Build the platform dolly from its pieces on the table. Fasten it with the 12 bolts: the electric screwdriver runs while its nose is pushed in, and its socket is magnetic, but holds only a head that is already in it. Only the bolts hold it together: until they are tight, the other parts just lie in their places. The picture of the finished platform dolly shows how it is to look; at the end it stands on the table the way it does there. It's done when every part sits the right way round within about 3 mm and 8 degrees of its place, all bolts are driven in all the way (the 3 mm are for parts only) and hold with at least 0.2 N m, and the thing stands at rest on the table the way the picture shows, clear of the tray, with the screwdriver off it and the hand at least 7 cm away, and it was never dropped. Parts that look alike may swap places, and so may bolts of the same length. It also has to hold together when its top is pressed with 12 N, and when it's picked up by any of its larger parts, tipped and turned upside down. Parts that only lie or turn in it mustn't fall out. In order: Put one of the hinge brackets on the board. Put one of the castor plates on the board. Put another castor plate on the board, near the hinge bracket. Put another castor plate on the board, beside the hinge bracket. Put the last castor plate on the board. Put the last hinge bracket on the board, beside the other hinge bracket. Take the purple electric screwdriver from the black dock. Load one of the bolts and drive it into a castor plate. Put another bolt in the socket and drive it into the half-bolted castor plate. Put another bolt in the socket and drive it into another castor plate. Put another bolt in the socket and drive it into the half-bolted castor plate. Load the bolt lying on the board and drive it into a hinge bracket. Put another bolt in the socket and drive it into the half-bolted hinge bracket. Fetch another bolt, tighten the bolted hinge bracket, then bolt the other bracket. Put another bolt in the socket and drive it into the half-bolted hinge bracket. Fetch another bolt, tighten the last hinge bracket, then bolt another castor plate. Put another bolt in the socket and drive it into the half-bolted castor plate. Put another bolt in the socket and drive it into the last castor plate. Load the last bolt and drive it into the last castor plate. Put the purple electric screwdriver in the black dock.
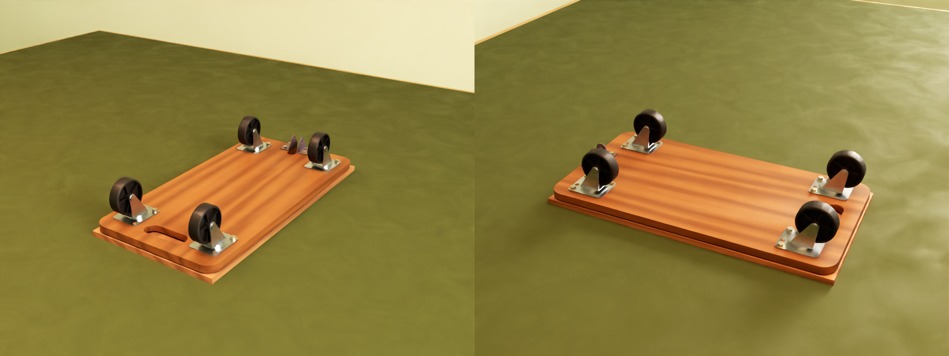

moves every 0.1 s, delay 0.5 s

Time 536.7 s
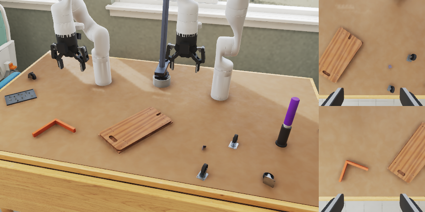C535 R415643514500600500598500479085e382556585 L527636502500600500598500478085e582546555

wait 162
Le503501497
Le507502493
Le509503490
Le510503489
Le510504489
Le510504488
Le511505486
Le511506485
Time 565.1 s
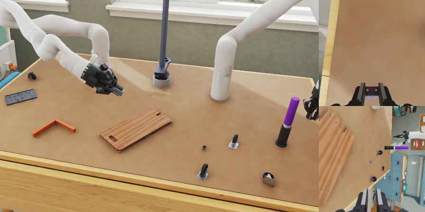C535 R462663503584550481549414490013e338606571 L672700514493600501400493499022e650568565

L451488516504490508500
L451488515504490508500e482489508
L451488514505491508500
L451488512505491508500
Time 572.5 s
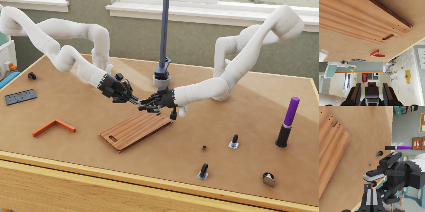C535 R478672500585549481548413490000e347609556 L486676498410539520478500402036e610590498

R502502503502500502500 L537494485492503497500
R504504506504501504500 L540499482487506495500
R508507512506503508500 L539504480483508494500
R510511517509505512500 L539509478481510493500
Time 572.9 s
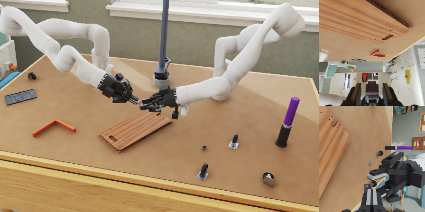C535 R478672500585549481548413490000e347609556 L488675498410539520479500402036e611588500

R514514522511506515500 L538510477480512492500
R514515522512507517500 L538511476480513491500e500492509
R514516524512508518500 L538512476481513491500
R513515524511509519500 L538511476482513491500
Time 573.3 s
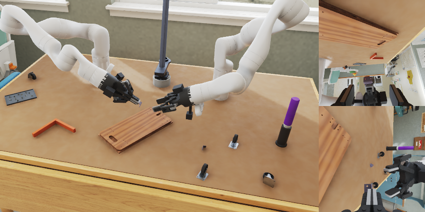C535 R479673501583552482550415487000e349606555 L503673492413545519474490404058e615579508

R513514524510509518500 L537510477483514491500
R513513522509508517500e578464516 L535509478484514492500
R512512520508508516500 L534509479485514492500
R512511520507508516500 L534510480486513491500
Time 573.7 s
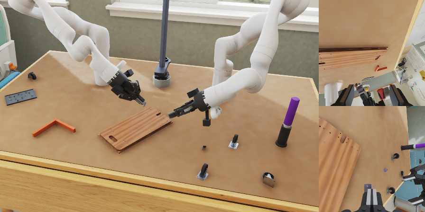C535 R484679510570570486564430470000e370582555 L519676482421559517457468416058e616575513

R512511520506509516500 L532509480487514492500
R512512519505509516500 L530508481488514492500
R512512519505508516500 L531509480488514492500
R512514520505508516500 L532509480488516491500
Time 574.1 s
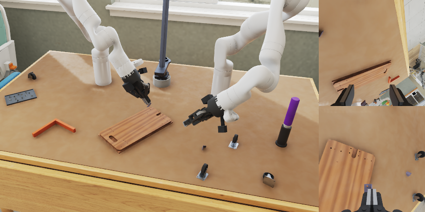C535 R490685519548587490574454452000e403563559 L535680473432572515438455436058e616573515

R512517520505509516500 L535510478488517490500
R510521517504508514500 L536510477488518490500
R507524513502505510500 L538510477488519490500
R503525508501502506500 L538510477489520489500e501508492
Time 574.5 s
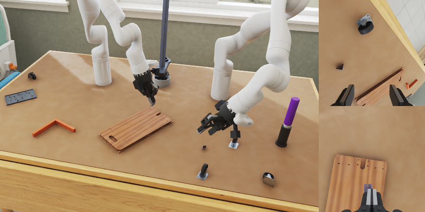C535 R495690527527596495575476438000e429557564 L549684464444582512422452459058e616574514

R502523503 L537510476490520489500
R500518501 L537510476491520489500
R499513501 L537510476492520488500
L537510476493520488500
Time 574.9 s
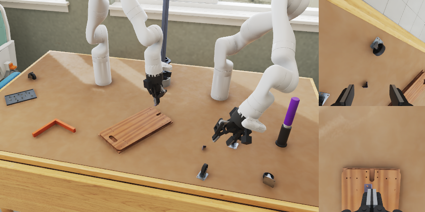C535 R500697535506600500569496428000e449561565 L563687455458590509410459488058e616575512

R501502500 L538510477494521488500
L537509478495519489500
L531510481496518490500
L523507485497513492500
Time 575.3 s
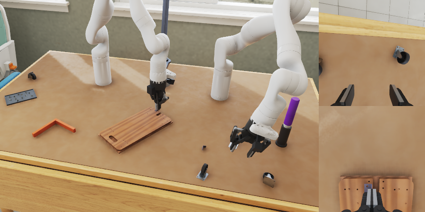C535 R501706537500600501568500427000e457566562 L579691445474596505406473521058e616579509

L515505490498508495500
L507502495499504497500
L503501499
hold
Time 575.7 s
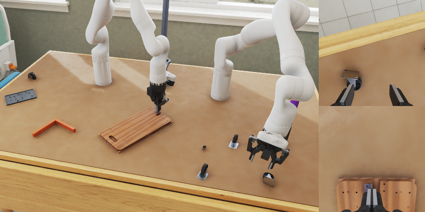C535 R501708537500600500568500427000e458566561 L595695435491600502414491550058e615584504

L500500500
hold
hold
hold
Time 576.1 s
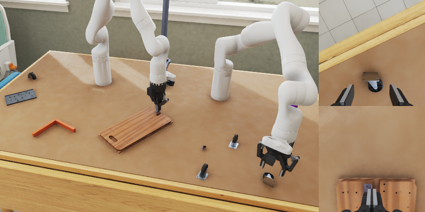C535 R501708537500600500568500427000e458566561 L602697431499600500421500562058e615587502

hold
R500501500500501500500
R500502499
R501503499
R501504498
hold
R500502500
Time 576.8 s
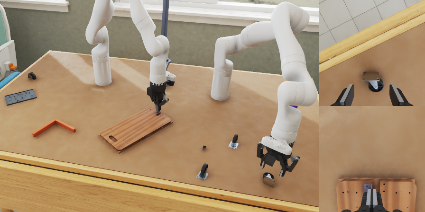C535 R501708537500600500568500427000e458566561 L602698431500600500421500562058e615587502

hold
hold
hold
hold
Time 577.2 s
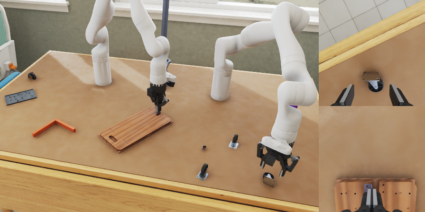C535 R501709537500600500567500426000e458567560 L602698431500600500421500562058e615587502

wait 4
R500501501
R501500501
hold
hold
hold
R500501500
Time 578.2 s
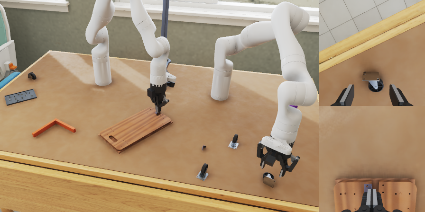C535 R501709537500600500567500426000e458567560 L602698431500600500421500562058e615587502

hold
hold
hold
hold
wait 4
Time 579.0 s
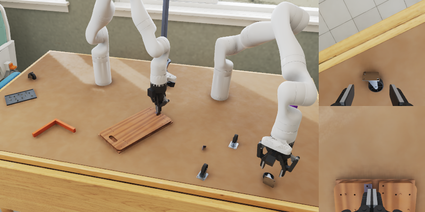C535 R502709537500600501567500426000e459567560 L602698431500600500421500562058e615587502

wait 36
R500501500500500500514
R500501500500500500504 L500503500
L500507500
R500500500 L500513500
R500496500 L500517500500501500500
R500492500 L501520500
R500488499 L501521500
R500488499 L501519500
R500487500 L500515500
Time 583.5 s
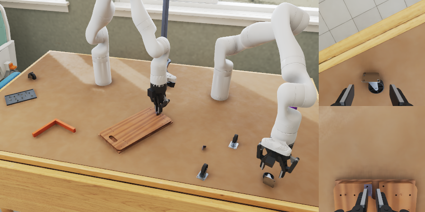C535 R502709537500600501567500426009e459568560 L602700431500600500421500562058e615587501

R499484500500501500500 L500510500
R498479498500503498540 L500507500500500500467
R497478496499506495540
R495480495499510491540
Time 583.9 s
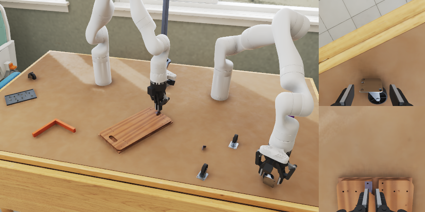C535 R502706537501600500567500426010e457566561 L602708431500600500422500563058e615591499

R493484493499514488540
R489486489499517485523
R487488488500517483500
R486487486501517483500
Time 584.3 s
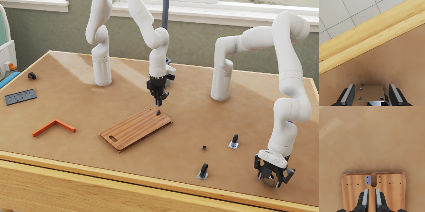C535 R501698536503600500565498424010e453562565 L602712431500600500422500563046e615593497

R485486485502517483500
R484484483503516483500
R481483481504515484500e448502498
R479482480505514484500
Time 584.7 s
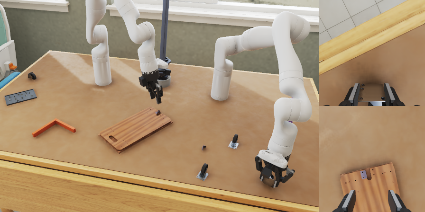C535 R498691533520598496546486412054e441556569 L602712431500600500422500563040e615593497

R477479478505514484500
R474477476506513483500
R473474473506512483500
R470473471506511484500e452513505
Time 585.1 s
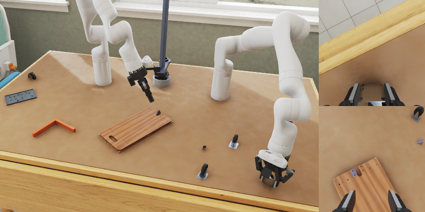C535 R491685526541591491520481404054e421554569 L602712431500600500422500563040e615593497

R470472471506510486500
R470474472506508488500
R475478476505506490500
R482485482503504493500
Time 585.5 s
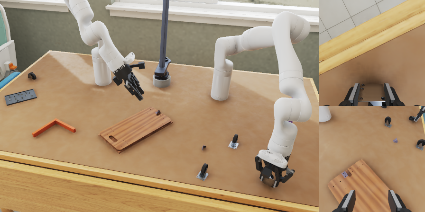C535 R481676517558580487497486401054e399557570 L602712431500600500422500563040e615593497

R489491489502502496500
hold
hold
hold
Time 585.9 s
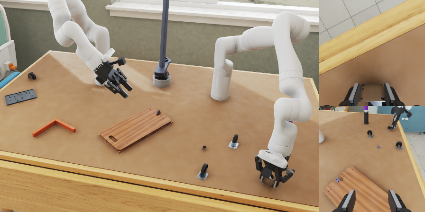C535 R468664506570570484481496402054e384560574 L602712431500600500422500563040e615593497

hold
hold
hold
L500499500
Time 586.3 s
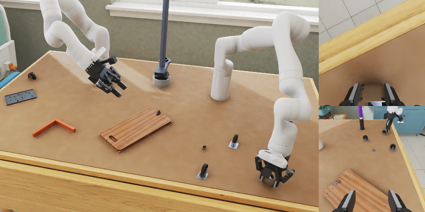C535 R464661502572567483478499402054e379562574 L602712431500600500422500563040e615593497

L500495500e503499502
L499489500500499500500
L495481503500497501500
L487479507501494503500
L477480513502489505500
L468483519503485507500
L460487523504481509500
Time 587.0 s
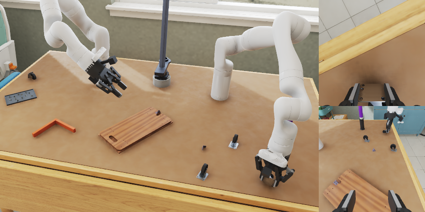C535 R464661502572567483478499402054e379563574 L602711431500600500422500562040e616593498

L456489525505478510500
L455491527506478510500
L455489527506478509500
L455490527508478509500
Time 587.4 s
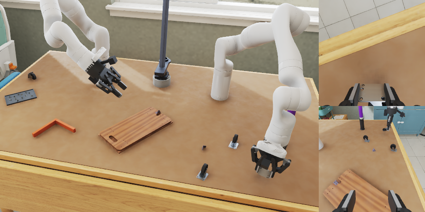C535 R464661502573567483478499402054e379563574 L595703435494600501415495552040e615588501

L455490527508479510500e498490509
L456490527509479510500
L456490527510479509500
L455490527511479509500
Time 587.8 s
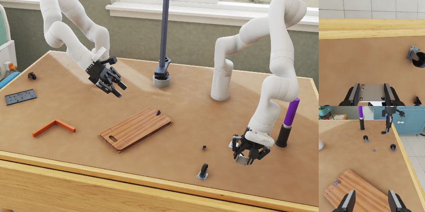C535 R464661502573567483478499402054e379563574 L577698445480598504405480523040e612580506

L455491527512480509500
L456490526512480508500
L455490525513480508500
L455490526514481508500e497497502
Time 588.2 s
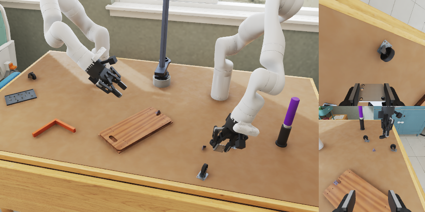C535 R464661502573567483478499402054e379563574 L558694457466594507406467488040e610575510

L455490527514482508500
L454490527515482508500
L455490527516482508500
L456490527516483508500
